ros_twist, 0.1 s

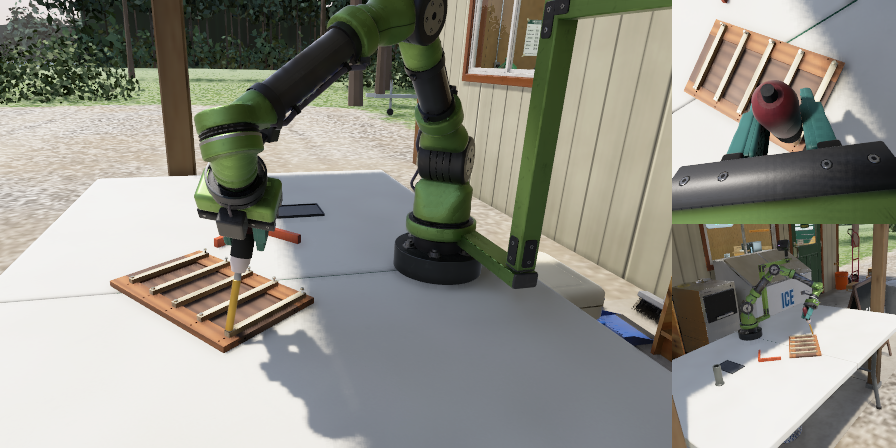R 372 158 147, -8 -66 -75, -95 28 -15, 34. Camera 393 787 382, -22 -92 -33, -97 22 2

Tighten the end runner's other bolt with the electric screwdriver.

twist: {linear: {x: -0.053, y: -0.032, z: -0.021}, angular: {x: 0.25, y: -0.42, z: 0.01}}
gripper: {position: 0.025}
